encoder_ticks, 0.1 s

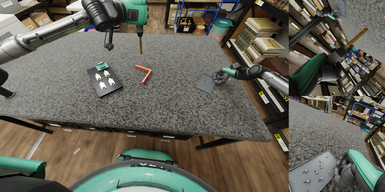R joints 58 55 -60 60 91 -38 1, 629 -396 9, 1 31 -95, 100 -6 -1, 1, tips 17 35 107, 18 59 108, 6 44 74, -10 40 66, -21 39 60. L joints 88 50 -76 106 39 -27 -49, 663 84 354, 100 2 -8, -1 98 19, 0, tips 34 -64 103, 20 -39 67, 5 -37 67, -9 -33 64, -21 -31 62. Torso joints 231. Base. Camera 137 8 509, 55 7 -83, 10 -99 -1
2710,2674,1366,2736,3082,1612,2057,1,17,35,107,18,59,108,6,44,74,-10,40,66,-21,39,60,3052,2621,1189,3257,2493,1745,1491,0,34,-64,103,20,-39,67,5,-37,67,-9,-33,64,-21,-31,62,231,0,0,2048

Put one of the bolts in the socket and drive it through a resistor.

2705,2664,1367,2724,3083,1619,2049,1,17,35,107,18,59,108,6,44,74,-10,40,67,-21,39,59,3055,2621,1187,3257,2500,1743,1489,0,34,-65,102,20,-47,58,5,-44,59,-10,-40,52,-21,-39,46,231,0,0,2048
